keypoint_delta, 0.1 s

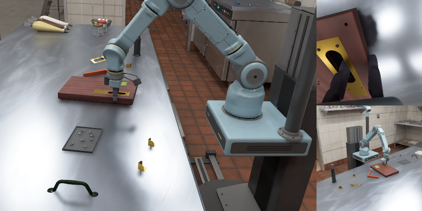R -138 557 1222, 0 100 0, -5 0 -100, 32. Base. Camera 586, 3 43 90, 100 -7 0

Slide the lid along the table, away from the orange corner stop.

R502499500500501490501501509
